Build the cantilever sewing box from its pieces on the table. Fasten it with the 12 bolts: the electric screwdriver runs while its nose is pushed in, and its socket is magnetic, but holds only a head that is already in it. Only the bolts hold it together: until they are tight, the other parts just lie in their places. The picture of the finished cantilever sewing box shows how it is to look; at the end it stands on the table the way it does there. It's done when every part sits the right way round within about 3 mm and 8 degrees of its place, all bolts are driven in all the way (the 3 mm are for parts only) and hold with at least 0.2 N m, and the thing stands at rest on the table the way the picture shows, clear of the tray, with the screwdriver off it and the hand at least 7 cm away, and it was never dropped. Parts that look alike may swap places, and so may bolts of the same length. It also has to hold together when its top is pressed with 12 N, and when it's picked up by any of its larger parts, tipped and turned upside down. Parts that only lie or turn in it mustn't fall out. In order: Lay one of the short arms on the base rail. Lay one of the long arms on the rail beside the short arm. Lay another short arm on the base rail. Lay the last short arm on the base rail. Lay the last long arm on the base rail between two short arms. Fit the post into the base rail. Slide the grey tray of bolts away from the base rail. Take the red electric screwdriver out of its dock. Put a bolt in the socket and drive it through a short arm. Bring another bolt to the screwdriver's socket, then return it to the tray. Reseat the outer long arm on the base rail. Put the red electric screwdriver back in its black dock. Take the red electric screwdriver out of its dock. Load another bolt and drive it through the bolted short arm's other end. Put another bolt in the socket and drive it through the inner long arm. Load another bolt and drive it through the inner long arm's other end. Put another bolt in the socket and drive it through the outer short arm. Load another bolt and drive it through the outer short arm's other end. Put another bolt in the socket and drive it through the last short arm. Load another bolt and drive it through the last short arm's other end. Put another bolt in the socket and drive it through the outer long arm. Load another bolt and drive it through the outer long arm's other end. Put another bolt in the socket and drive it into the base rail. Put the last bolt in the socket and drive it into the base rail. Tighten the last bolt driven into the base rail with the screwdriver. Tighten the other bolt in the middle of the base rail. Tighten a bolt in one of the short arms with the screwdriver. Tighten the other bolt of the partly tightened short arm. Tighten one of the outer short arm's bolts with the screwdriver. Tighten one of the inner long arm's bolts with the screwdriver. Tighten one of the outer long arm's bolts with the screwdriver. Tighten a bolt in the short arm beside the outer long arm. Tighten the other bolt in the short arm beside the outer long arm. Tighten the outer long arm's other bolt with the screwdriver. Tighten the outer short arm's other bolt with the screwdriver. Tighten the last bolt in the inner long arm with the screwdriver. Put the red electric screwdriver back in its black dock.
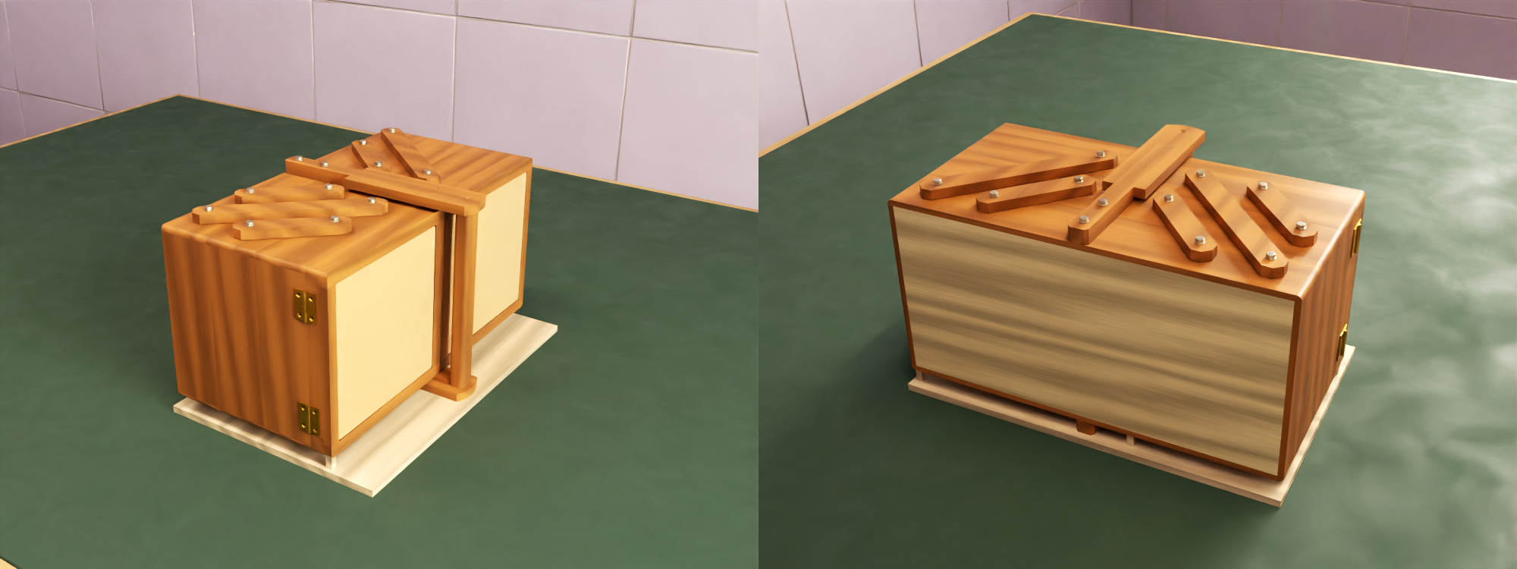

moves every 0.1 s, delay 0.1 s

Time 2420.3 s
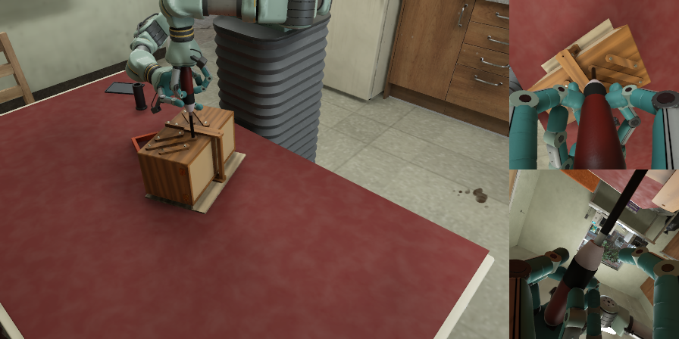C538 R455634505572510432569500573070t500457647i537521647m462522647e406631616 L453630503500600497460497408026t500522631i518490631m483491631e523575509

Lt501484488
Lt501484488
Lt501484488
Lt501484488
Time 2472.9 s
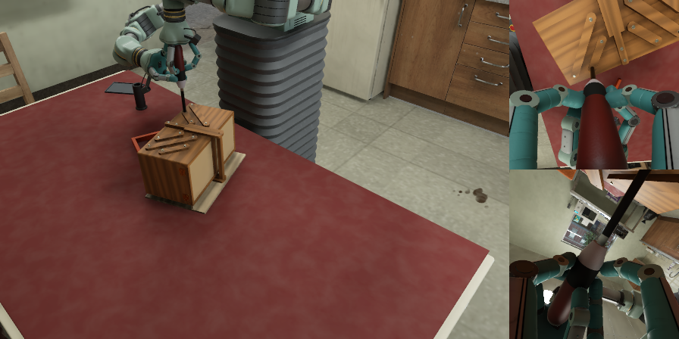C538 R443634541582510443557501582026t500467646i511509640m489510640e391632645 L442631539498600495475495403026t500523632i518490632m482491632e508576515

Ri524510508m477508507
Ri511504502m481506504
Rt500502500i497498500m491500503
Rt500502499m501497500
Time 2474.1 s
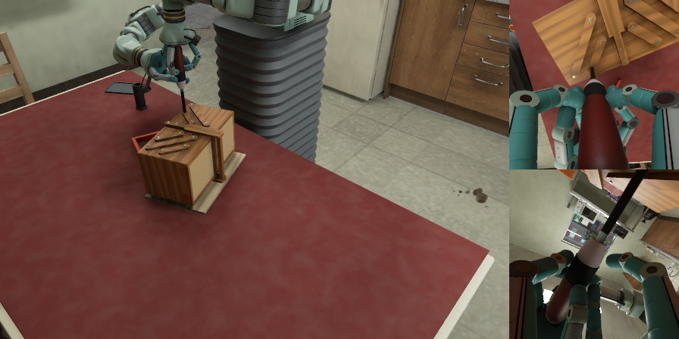C538 R443634542582510443557500582048t500463647i522513647m471516648e391632646 L442631539498600495475495403026t500523632i517490632m481492632e508576515

Rt500523492i476487487m528484486 Li485513488m522506486
Rt500531487i471483480m536479478
Ri478486484 L501501501m520507486
Rt500531486i485484487m526481483 Li481512487m518508487
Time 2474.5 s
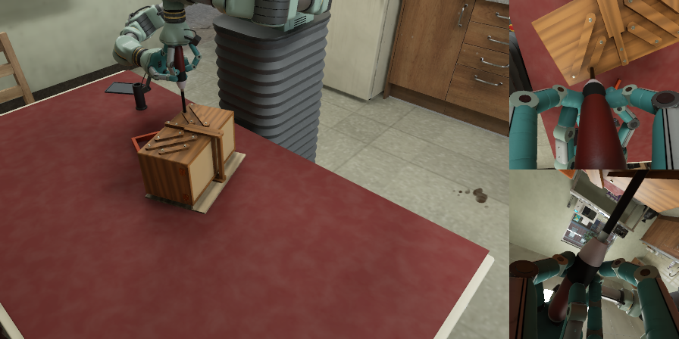C538 R443634542582509443557500582030t500466646i507509641m481514644e391632646 L442631539497600495475495403026t500523632i519490632m483493631e508576515

Rt500530487i488482489m511486492
Rt500529488i489481489
Rt500530487i489480488
Ri490479488m511485491
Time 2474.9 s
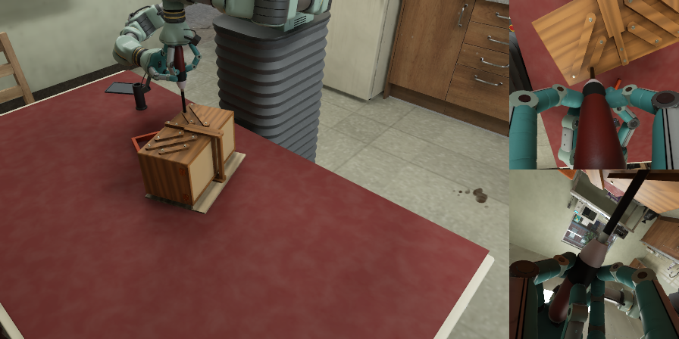C538 R443634542582510443557501582021t500467646i505510641m493510640e391632646 L442631539498600495475495403026t500523632i519489632m483493632e508576515

Ri490478487 Li481512486
R503500501i490477487m510485491
Ri491477487 Lm518507487
Li481513486
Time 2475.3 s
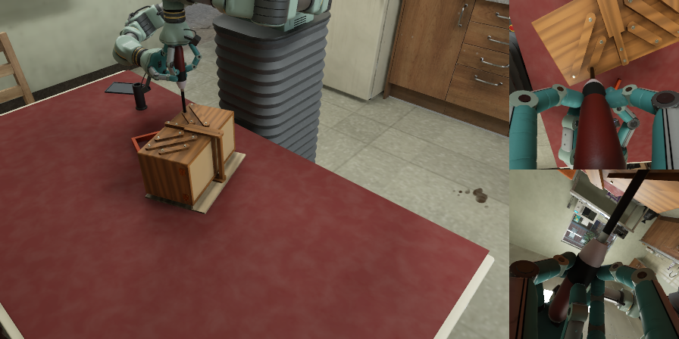C538 R443634542582510443557501582021t500467646i505509641m493509640e391632646 L442631539498600495475495403026t500523632i519489632m483493632e508576515

Ri492476487m509486492 L502501500
R503501501
Rt500531486i493475487m508486492
Rm507487493
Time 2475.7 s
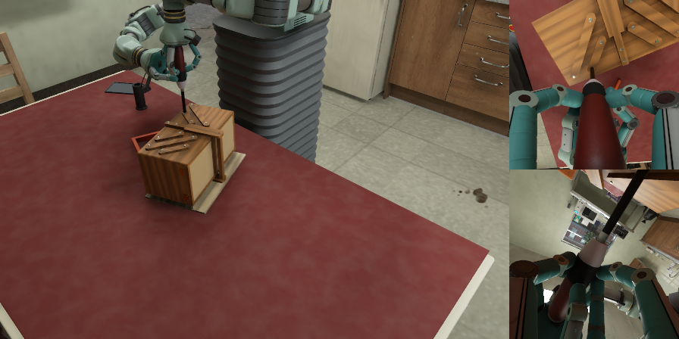C538 R443634542582510443557501582021t500467646i505509641m493509640e391632646 L442631539497600495475495403026t500523632i519489632m483492632e508576515

R502501501i494474488 L501501500
Lm519506487
Ri495473488m506487494 L501502501
hold
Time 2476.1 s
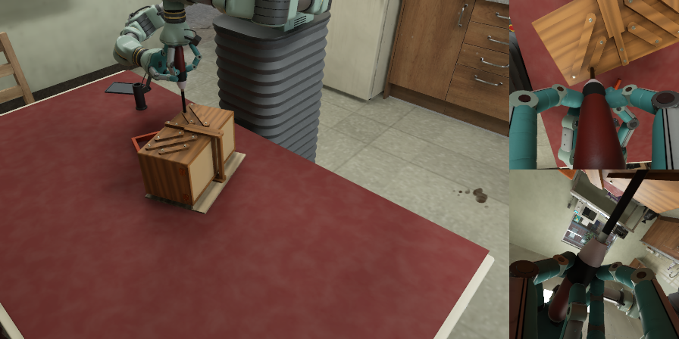C538 R443634542582510443557501582021t500467646i505509641m493509641e391632646 L442631539497600495475495403026t500523632i519489632m483492632e508576515

R502502501
Rm505487494
Rm505486494 Li480513485
Ri496474488
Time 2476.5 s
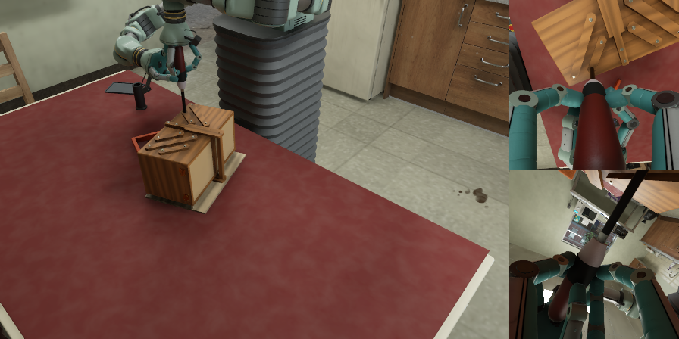C538 R443634542582510443557501582021t500467646i505509641m492509641e391632646 L442631539497600495475495403026t500523632i519489632m483492632e508576515

hold
hold
Rm504486494
Rm504485494 Li480514485m519505488
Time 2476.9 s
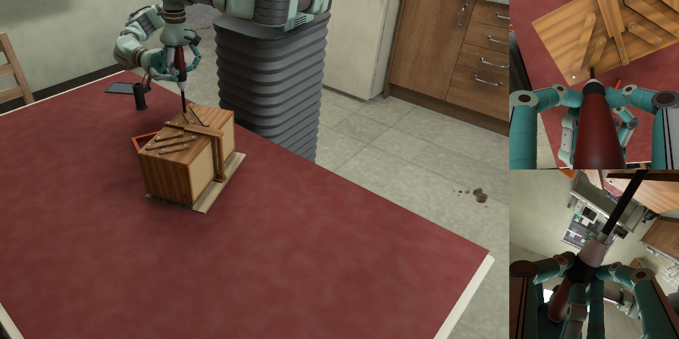C538 R443634542582510443557501582021t500466646i505509641m492509641e391632646 L442631539497600495475495403026t500523632i519489632m483492632e508576515

hold
hold
Rt500528488i494481490m503487495 L501501501i481514485
Rt500512497i497493497m502495499 L501499501
